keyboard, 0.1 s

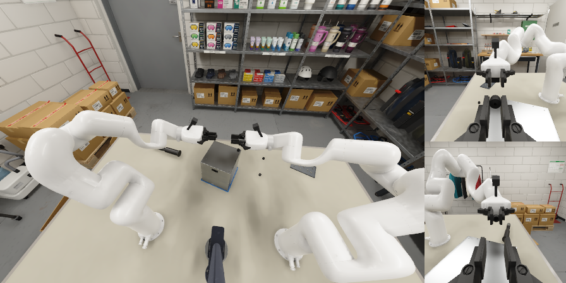R 123 528 511, -99 0 11, 11 0 99, 26. L -5 522 528, 99 0 -12, -12 0 -99, 16. Camera 1568, 0 73 68, 100 0 0

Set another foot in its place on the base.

L> d8 s1 x7
